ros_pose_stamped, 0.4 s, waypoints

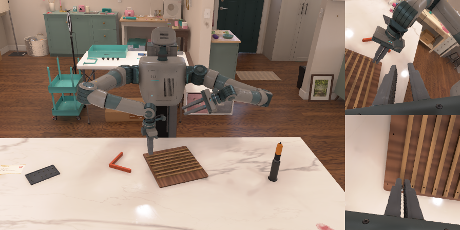R 518 -71 804, -1 2 -100, 95 31 0, 6. L 448 121 1028, -1 -91 -42, -70 -29 65, 24. Base. Camera 1974 -41 1775, -89 5 -45, 5 100 3
right_pose: {position: {x: 0.5181, y: -0.0715, z: 0.8038}, orientation: {x: -0.586, y: -0.810, z: -0.003, w: 0.009}}
right_gripper: {position: 0.0060}
left_pose: {position: {x: 0.4485, y: 0.1214, z: 1.0279}, orientation: {x: 0.778, y: -0.322, z: 0.200, w: 0.501}}
left_gripper: {position: 0.0245}
base: {forward: 0.0000, left: 0.0000, turn_left: 0.000}

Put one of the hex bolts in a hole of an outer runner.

right_pose: {position: {x: 0.5159, y: -0.0742, z: 0.8019}, orientation: {x: -0.586, y: -0.810, z: -0.003, w: 0.009}}
right_gripper: {position: 0.0003}
left_pose: {position: {x: 0.4484, y: 0.1213, z: 1.0280}, orientation: {x: 0.778, y: -0.322, z: 0.200, w: 0.501}}
base: {forward: 0.0000, left: -0.0001, turn_left: 0.000}
